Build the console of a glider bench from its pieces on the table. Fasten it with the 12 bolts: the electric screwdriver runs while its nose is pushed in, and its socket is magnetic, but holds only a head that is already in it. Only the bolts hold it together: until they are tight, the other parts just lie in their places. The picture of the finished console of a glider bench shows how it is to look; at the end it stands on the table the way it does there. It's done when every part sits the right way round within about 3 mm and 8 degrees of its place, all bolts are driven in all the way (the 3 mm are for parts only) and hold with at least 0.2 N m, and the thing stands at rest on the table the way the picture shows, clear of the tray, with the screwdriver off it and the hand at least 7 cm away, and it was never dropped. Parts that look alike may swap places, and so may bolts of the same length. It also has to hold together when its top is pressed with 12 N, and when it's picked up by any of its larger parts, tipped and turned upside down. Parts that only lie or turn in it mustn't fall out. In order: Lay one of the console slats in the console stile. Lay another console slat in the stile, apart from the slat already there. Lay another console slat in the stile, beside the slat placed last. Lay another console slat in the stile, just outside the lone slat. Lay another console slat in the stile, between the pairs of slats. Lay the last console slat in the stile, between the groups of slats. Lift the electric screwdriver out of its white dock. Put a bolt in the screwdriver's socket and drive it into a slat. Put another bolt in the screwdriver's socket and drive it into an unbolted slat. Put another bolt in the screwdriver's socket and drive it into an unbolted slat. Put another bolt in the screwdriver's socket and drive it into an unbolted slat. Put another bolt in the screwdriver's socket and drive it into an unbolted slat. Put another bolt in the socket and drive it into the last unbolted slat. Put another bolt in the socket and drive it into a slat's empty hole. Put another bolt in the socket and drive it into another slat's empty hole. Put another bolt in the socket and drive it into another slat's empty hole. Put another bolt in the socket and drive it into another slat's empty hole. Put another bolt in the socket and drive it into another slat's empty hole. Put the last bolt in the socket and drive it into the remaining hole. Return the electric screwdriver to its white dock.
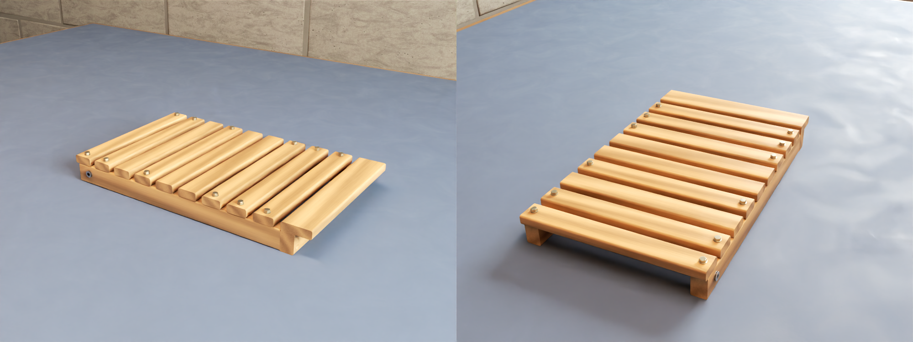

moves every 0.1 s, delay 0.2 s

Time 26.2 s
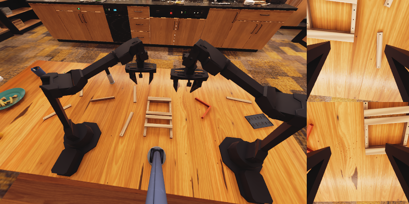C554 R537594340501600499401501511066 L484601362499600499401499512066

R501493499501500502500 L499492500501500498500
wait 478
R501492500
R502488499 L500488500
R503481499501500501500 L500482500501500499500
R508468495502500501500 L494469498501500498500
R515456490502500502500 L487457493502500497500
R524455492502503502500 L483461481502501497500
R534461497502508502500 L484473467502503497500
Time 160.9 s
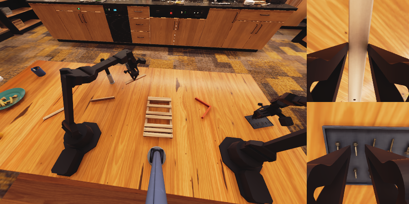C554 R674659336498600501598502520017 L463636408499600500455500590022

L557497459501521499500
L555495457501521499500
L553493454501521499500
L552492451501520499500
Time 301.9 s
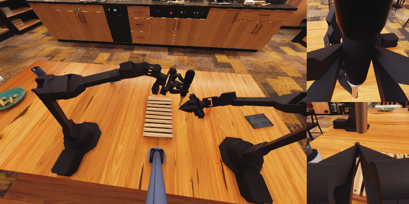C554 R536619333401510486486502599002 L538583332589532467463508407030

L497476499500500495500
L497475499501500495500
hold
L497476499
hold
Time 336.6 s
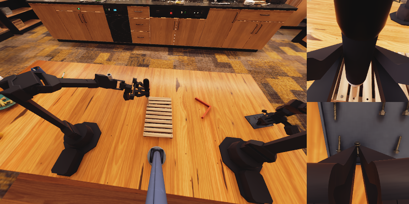C554 R675660324497600501598503518002 L494617361595530497495507400030

R504470502
R503480502501500498500
R502489502501500499500
hold
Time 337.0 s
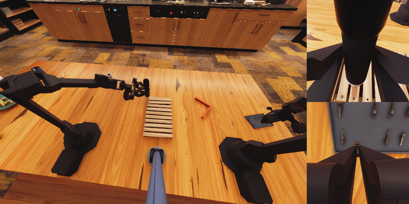C554 R676652324498600501598502518002 L494617361596529497495507400030

R503494503
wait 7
L500492500
L498494500503500499500
L497496500503500500500
L496498500503500501500
L495501501
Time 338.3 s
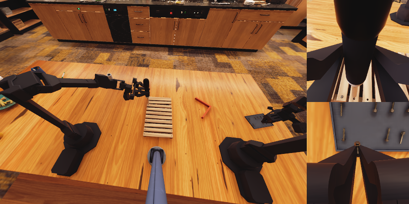C554 R675651324497600501598502518002 L494617361596529497495507400030

L494504501502500502500
L493505502
L494504502
L497499502501499500500
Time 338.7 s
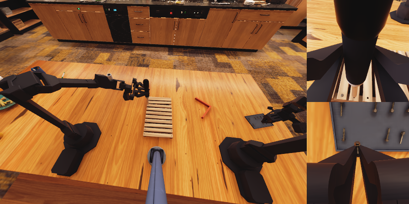C554 R675651324497600501598502518002 L493618361595531497494508400030

hold
L501495501
L504492500500500497500
L505490500500500495500
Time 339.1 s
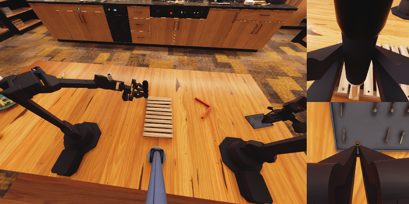C554 R675651324497600501598502518002 L492620361594533498495508400030

L506486500
L505483501501501495500
hold
L504484501
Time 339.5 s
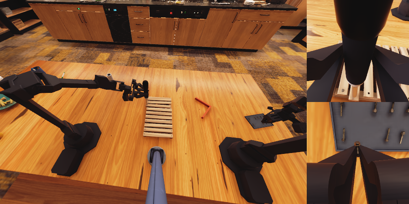C554 R675651324497600501598502518002 L493620361595531498495508400030

hold
hold
hold
hold
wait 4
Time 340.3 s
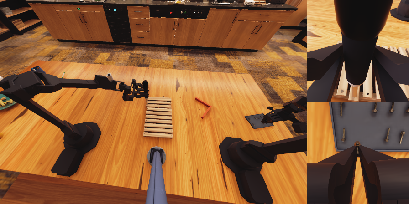C554 R675651324497600501598502518002 L493620361595531497494508400030

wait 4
R503489503 L503482502502500496500
R504480503502500498500 L503475502503500496500
R504468503 L504475502
R504456502 L506480503502500496500
R501450508503498497500 L507483502502499497500
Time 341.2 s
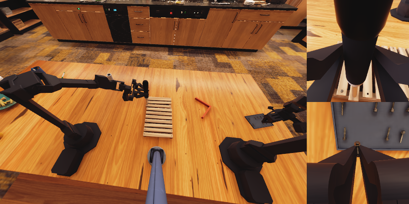C554 R675650324497600501598503518002 L493619361595531497494507400030

R497448520505495498500 L508485501
R490456537506490499500 L508486501
R481468554506485500500 L508485501
R474479563507482501500 L506487502501500496500
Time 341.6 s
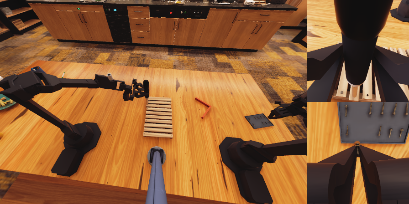C554 R675637326497600502598502521002 L494619361595532497495507400030

R468488566507481501500 L504491501500500497500
R463492565507482502500 L502494501
R458493564507482501500 L501494501
R454494562507483502500 L501494501
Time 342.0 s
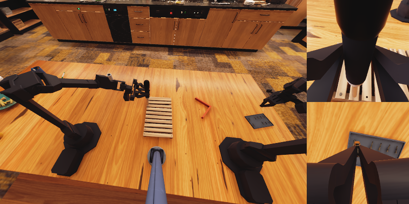C554 R666632344495600507592502539002 L494619360595531497495507400030

R450494560507483502500
R447494557507484502500 L501495500
R444494553507484502500 L501497499500500499500
R440495549507484503500 L500500499500500500500
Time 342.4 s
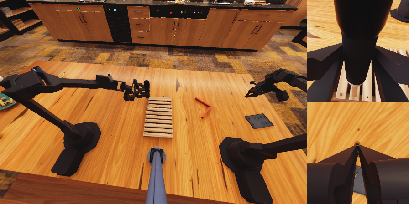C554 R652631363490599511583502556002 L494619361595531497494507400030

R438496544507484504500 L500503498501500501500
R436496539506485504500 L499505498
R434497535506485504500 L499508498501500502500
R432497531506485504500 L498508498
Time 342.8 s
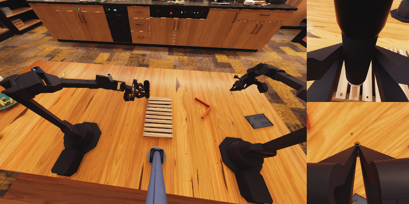C554 R633632377484598514571502570002 L494619361595531497495507400030

R429497527506485504500
R428497523505486504500 L498507500
R428497519505486504500 L497507500499499502500
R428498515505486505500
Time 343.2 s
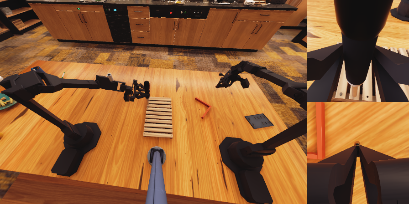C554 R611633385478597514558501581002 L494620360595531497494508401030

R427497511505486505500 L498508500
R427497507504486505500
R426497503504486505500 L498507500
R425498499504487506500
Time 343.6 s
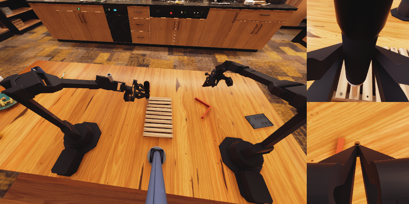C554 R589634388472595513545501589002 L494620360595531497495508400030

R425498496504487506500
R425498493503487506500 L497507500
R425498489503487506500
R426498485503488506500
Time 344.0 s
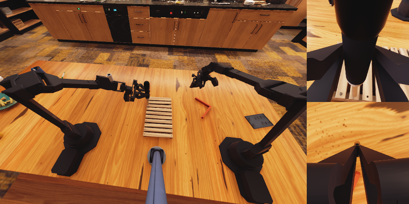C554 R566636387465593510531502595002 L494620360595531498495508400030

R427499482503488506500
R429500478502488506500
R430500475502488506500 L497508501
R431499471502488506500
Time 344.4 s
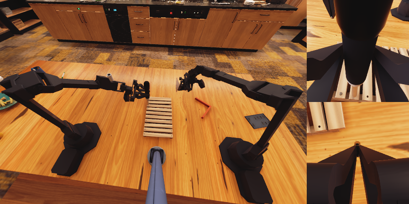C554 R544638381460592505517502599002 L494620360595531498495508400030

R431499467502488506500 L497508501
R434499465501489506500
R439500465501489506500 L497508501
R453505470501492505500
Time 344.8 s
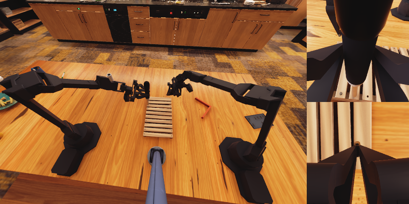C554 R523641371456590499503502600002 L494621360595531498495508400030

R470513479501495503500 L497508500
R486517488
R496517494500500501500 L497508500
R499513497
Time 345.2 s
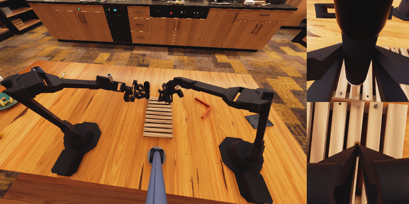C554 R509645361453588495494503600002 L494621360595531498495508400030

R499507498
R498504498
R498501498 L497508500
R498500498
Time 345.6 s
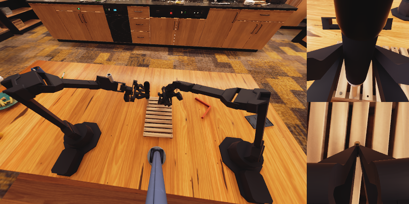C554 R509650360453588494494503600002 L494621360595531498495508400030

R497499499
R497499499 L497508500
hold
R497498499
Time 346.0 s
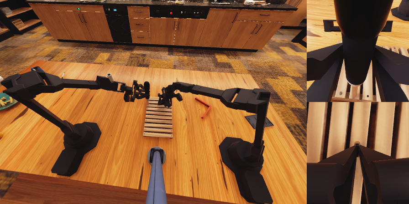C554 R509652359453588494494503600002 L494621360595531498495508400030

R497498499 L497508500
R497498499
hold
R498497499 L498508500
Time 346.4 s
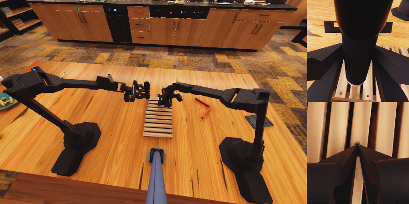C554 R509653359453588494494503600002 L494621360595531498495508400030

L497508500
R498497499
R499498500 L497508500
R501499500501499500500
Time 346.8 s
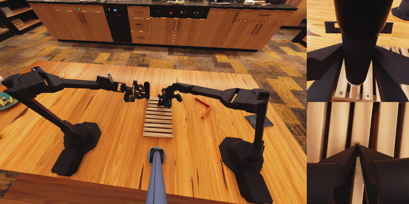C554 R509653359453588494494504600002 L494622360595531498495508400030

R502501499500499499500
hold
R503501499
hold
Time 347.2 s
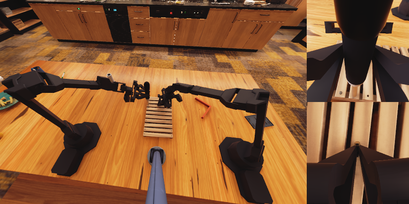C554 R509653359453588494494503600002 L494622360595531498495508400030

hold
hold
hold
hold
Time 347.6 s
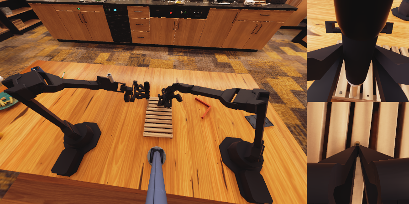C554 R509653359453588494494503600002 L494622361595531498495507400030

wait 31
L498499500501500501500
L500479502502500498500
L501462502503500496500
L501456503
L501449503
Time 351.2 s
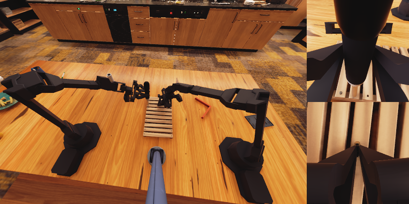C554 R509653359453588494494503600002 L494621360595531498495508400030

L501447502
L502451501
L505453499505501496500
R501493500501500500500 L509456498504502496500
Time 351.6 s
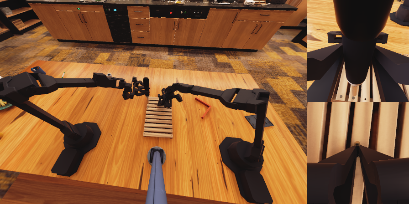C554 R509653359453588494494503600002 L494613360595531497495506400029

R498474502502500502500 L514463496503503497500
R498458500502499505500 L518469495502504497500
R503452492499496507500 L520470494503505497500
R510450483496493511500 L522472494502505497500
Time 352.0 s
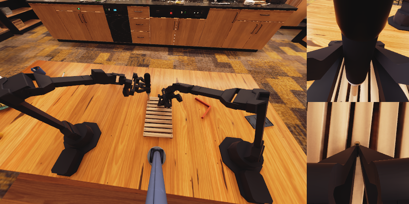C554 R509653358454589493494504600002 L496606360595532496493506400029

R520457470491489515500 L523473493502505498500
R527465458487487519500 L523472492502506497500
R529467450485487524500 L523472491502506497500
R528467448485490530500 L522472490502505497500
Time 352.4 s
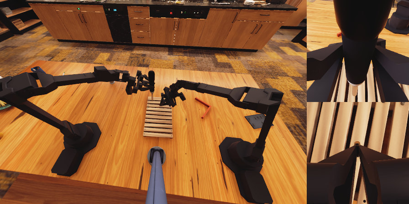C554 R513644352448583482483510598002 L502602358594532491489506401029

R527466452486494534500 L522473490501505497500
R526466460488499537500 L521473490502505497500
R525466471491505538500 L521473490502505497500
R524467481495511537500 L521473490502505497500
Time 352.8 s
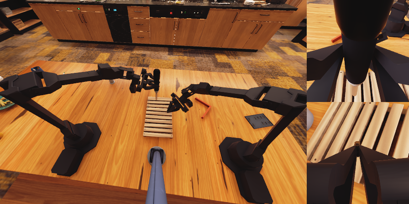C554 R523639335430560462466518592002 L509597355594532486483506402029

R525468490499517535500 L521473489502504497500
R526468497503521531500 L520474487502504497500
R524468503505521525500 L520474487502504497500
R518467507505518519500 L520474487502504497500
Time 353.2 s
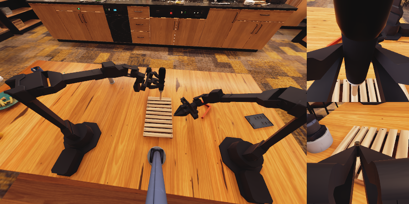C554 R531632329409527468469510595002 L515593352593532482479506403029

R509466510504512512500 L520474487502504497500
R502467511504506507500 L520475486502504497500
R498471510 L520475485502505497500
R497476509 L519475484
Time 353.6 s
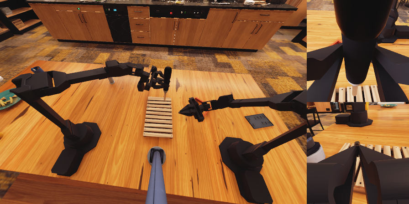C554 R536625330402511485485502599002 L521590348592533478475507403029

R497479508 L519474484501504497500
R497482506 L518474484501504497500
R498484505 L518474484501504497500
L517475483502504496500
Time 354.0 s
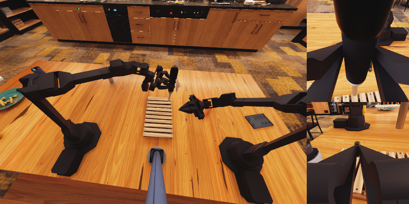C554 R536620332401510486486502599002 L526587343591533474471507405029

R499487503 L517475482502504496500
L517475482
R499491502502500502500 L517475481501503497500
R499492502 L516476482501503497500
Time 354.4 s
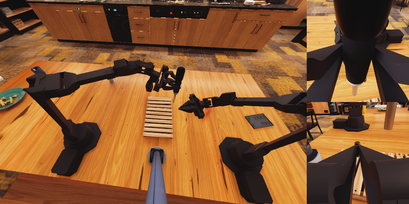C554 R535620333401510486486502599002 L532584339590533471467507406029

R499492501501500502500 L514479485
L511482488501502496500
L507485491
L505487495
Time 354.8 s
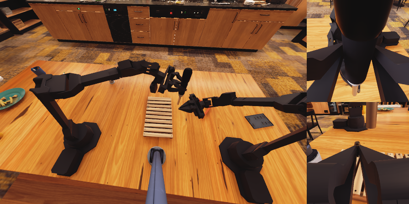C554 R535620333401510486486502599002 L537583333589534468464507407029

hold
L501483499
L498478499501500495500
L497475498
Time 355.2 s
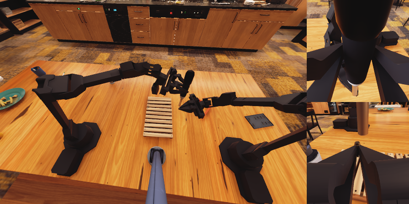C554 R535620333401510486486502599002 L538584332588534468463507407030

hold
L496475498
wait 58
R500493501
hold
hold
hold
hold
hold
hold
R500491503
R500487505503500502500
R500484506
R499482507
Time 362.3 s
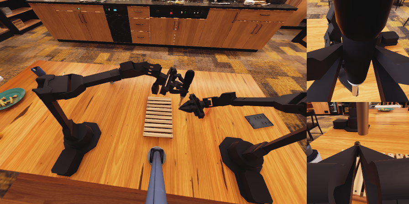C554 R535619333401510486486502599002 L538583332588534467463507407029

R499482506
R500483505
R500482504504501503500 L497478498
R499478503504501504500 L497482498501500496500
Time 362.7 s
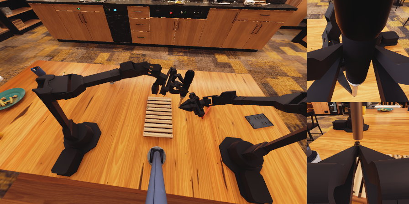C554 R535618334401510486486502599002 L538583332588534467463507407029

R499474503504500506500 L496486498501500497500
R498471503504500507500 L496490498501500499500
R498469503504500508500 L496492498
R498470503
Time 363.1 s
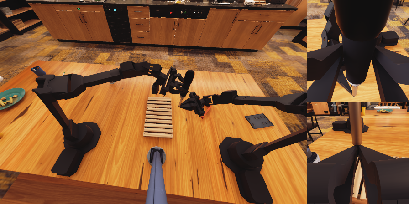C554 R535616335401509486486502599002 L538583332588534467463508408030

R497470503
hold
R498476502504501505500 L497490498
R498485501503501503500 L497487497501500497500
